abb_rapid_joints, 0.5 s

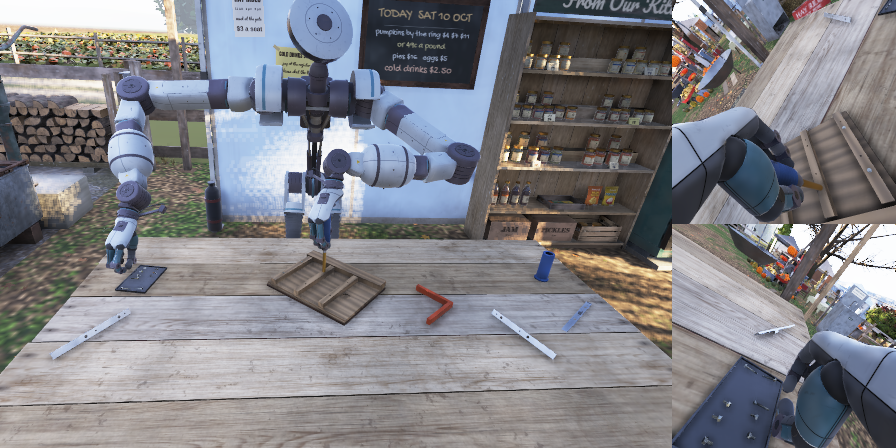R joints 59 91 -74 104 12 -21 85, 583 -626 36, 18 -3 -98, 97 -17 18, 2, tips 24 42 133, 27 74 135, 9 54 92. L joints 90 39 -84 125 40 -82 53, 591 16 153, 0 19 -98, -87 48 9, 21, tips 29 -30 153, 33 -75 155, 9 -69 154. Torso joints 479. Base. Camera 1712 -75 750, -90 10 -43, 8 100 5
T_ROB_R: MoveAbsJ [58.7,90.6,-74.2,104.1,12.3,-21.0,84.8], vmax, fine, tool0;
T_ROB_R: g_MoveTo 1.9;
T_ROB_R: Set_thumb [24.2,41.9,133.2];
T_ROB_R: Set_index [26.9,74.4,135.2];
T_ROB_R: Set_middle [8.9,54.1,92.3];
T_ROB_L: MoveAbsJ [90.2,38.8,-84.0,124.9,39.7,-81.9,53.2], vmax, fine, tool0;
T_ROB_L: g_MoveTo 21.2;
T_ROB_L: Set_thumb [28.9,-30.5,152.9];
T_ROB_L: Set_index [32.9,-75.4,154.5];
T_ROB_L: Set_middle [8.9,-68.9,154.2];
Set_torso [479.1];
Set_base [0.0,0.0,0.0];

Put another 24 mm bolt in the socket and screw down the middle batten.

T_ROB_R: MoveAbsJ [58.8,90.6,-74.2,104.1,12.6,-21.0,84.5], vmax, fine, tool0;
T_ROB_R: g_MoveTo 1.6;
T_ROB_R: Set_thumb [24.4,42.4,133.2];
T_ROB_R: Set_index [26.6,73.8,135.2];
T_ROB_R: Set_middle [8.9,54.1,92.5];
T_ROB_L: MoveAbsJ [89.9,38.8,-84.2,124.8,39.2,-81.5,53.2], vmax, fine, tool0;
T_ROB_L: g_MoveTo 5.9;
T_ROB_L: Set_thumb [21.0,-56.5,144.8];
T_ROB_L: Set_index [30.9,-58.3,148.0];
T_ROB_L: Set_middle [8.8,-63.7,151.4];
